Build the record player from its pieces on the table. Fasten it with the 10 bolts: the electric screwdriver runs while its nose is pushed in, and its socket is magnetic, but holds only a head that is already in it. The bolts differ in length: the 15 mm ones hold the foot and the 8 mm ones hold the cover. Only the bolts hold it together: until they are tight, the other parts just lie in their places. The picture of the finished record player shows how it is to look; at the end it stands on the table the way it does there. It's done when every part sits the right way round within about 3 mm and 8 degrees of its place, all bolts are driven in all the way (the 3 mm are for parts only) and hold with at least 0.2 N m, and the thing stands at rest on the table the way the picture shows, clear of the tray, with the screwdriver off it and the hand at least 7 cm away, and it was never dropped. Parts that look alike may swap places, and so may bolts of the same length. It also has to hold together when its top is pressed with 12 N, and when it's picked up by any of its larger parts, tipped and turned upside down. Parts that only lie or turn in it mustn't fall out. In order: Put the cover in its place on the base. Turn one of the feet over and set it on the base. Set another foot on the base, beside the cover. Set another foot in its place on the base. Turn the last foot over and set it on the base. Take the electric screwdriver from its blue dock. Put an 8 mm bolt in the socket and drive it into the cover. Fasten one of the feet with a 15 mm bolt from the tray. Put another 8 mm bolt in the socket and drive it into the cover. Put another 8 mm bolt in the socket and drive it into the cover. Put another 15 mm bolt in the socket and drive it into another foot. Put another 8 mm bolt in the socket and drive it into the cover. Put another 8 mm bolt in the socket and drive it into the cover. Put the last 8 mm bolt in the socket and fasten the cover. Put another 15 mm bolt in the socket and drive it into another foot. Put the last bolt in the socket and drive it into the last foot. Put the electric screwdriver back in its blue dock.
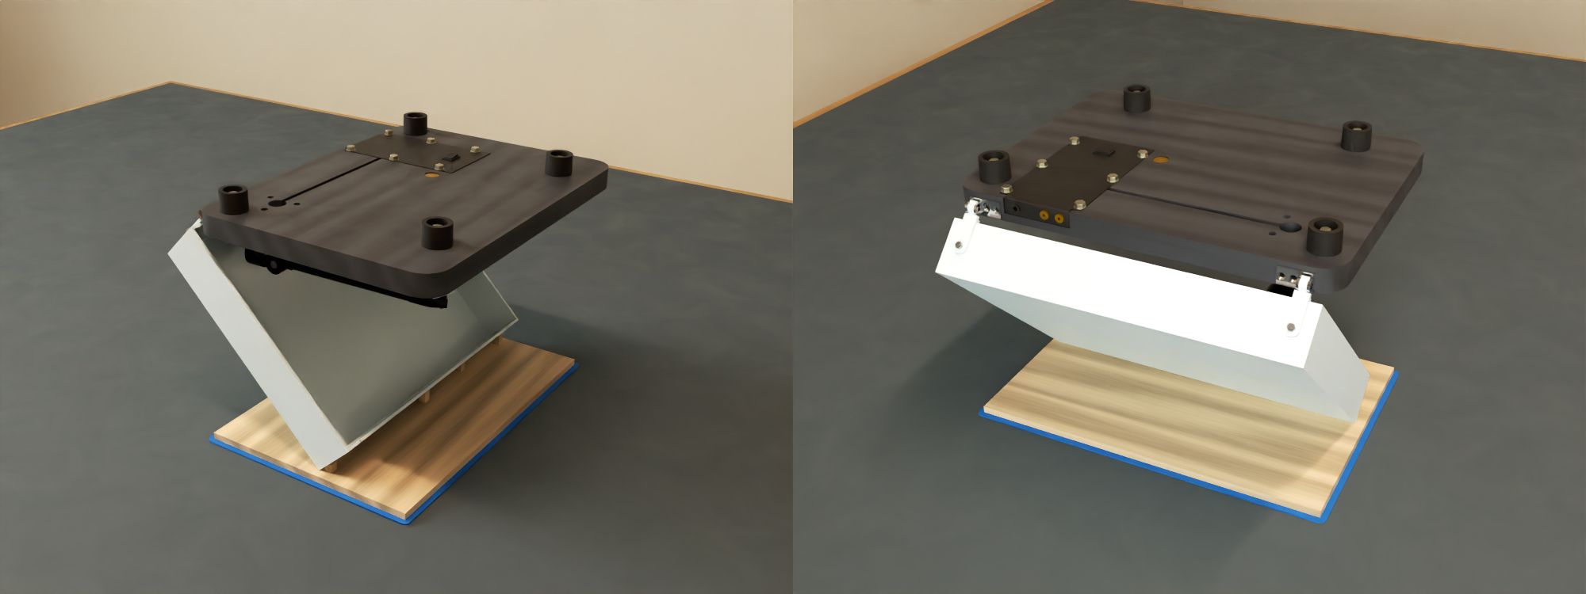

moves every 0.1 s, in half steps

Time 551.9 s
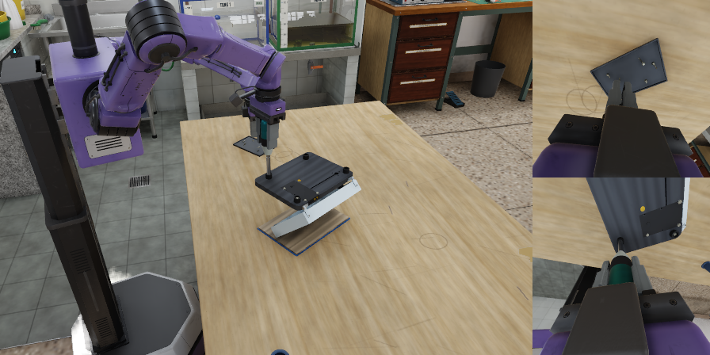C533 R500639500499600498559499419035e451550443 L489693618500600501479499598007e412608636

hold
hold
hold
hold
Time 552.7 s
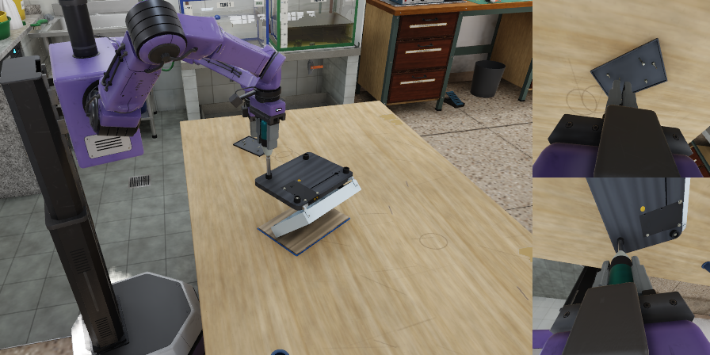C533 R500639500499600498559499419035e451550443 L489692618500600501479499598007e412608636

hold
hold
R500508500
hold
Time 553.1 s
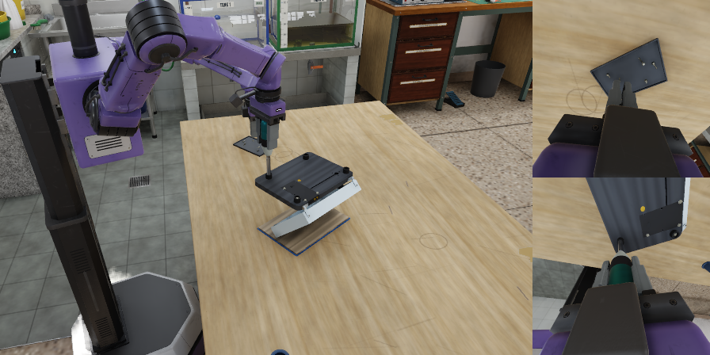C533 R500639500499600498559499419035e451550443 L489692618500600501479499598007e412608636

hold
hold
hold
R499508498
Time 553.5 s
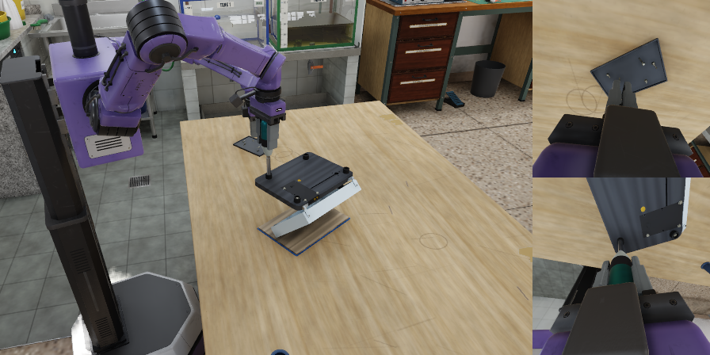C533 R500639500499600497560499420035e452550443 L489693618500600501479499598007e412608636

hold
hold
hold
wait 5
Re416392714
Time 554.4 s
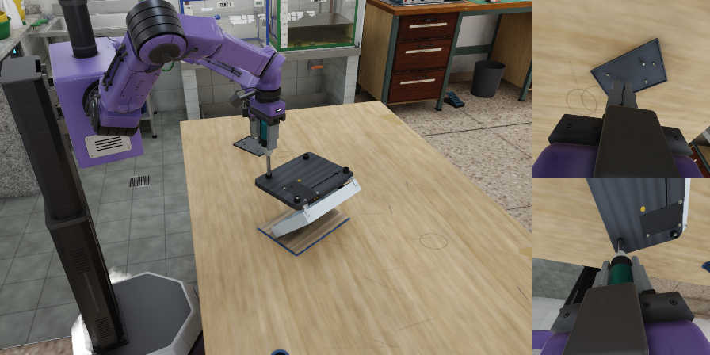C533 R500640500499600498559499419035e451550443 L489693618500600501479499598007e412608636

hold
hold
R504508499
R506506501
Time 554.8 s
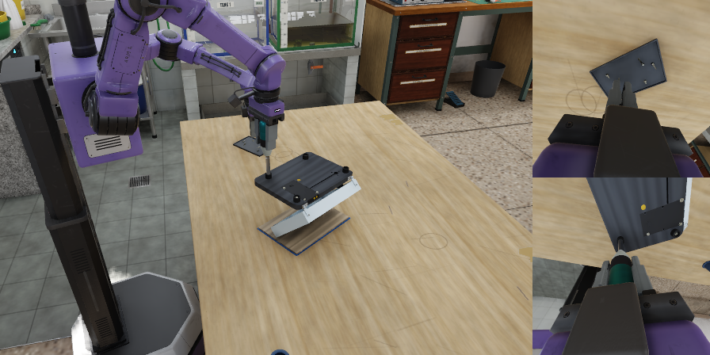C533 R499640500499600497559498419036e441537467 L489693618500600500479500598007e412608636

hold
hold
hold
hold
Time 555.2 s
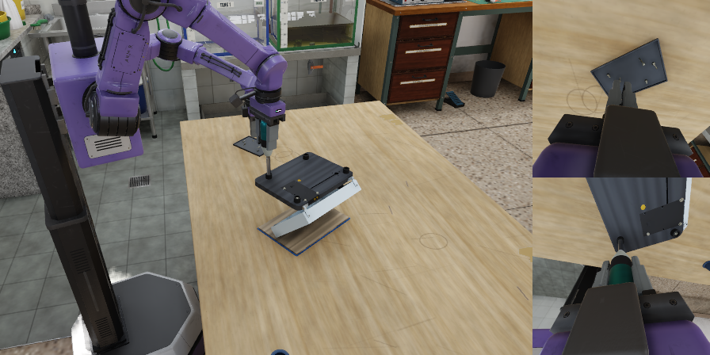C533 R500640499498600497559499419036e441536470 L489692618500600501479499598007e412608636

hold
R503508501
hold
hold
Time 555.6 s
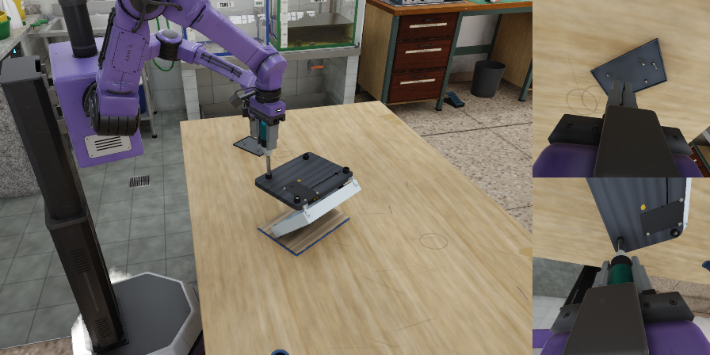C533 R500640499498600497559499419036e441536470 L489692618500600501479499598007e412608636

hold
hold
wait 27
R503504501 L502504499
R503498501 L502508499
